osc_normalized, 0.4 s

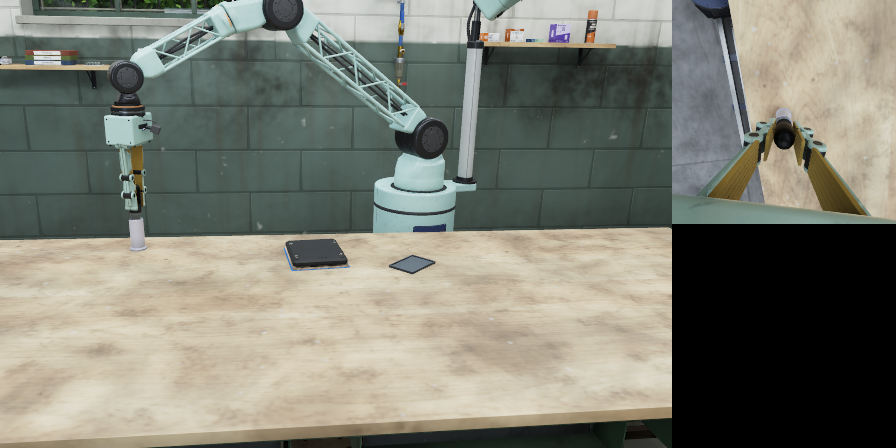R 157 -948 147, 0 -1 -100, 89 -45 0, 32. Base. Camera 1874 -915 580, -91 30 -29, 31 95 2

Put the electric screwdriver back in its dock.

[0.000, -0.002, -0.006, 0.000, 0.000, 0.000, 0.77, 0.000, 0.000, 0.000]
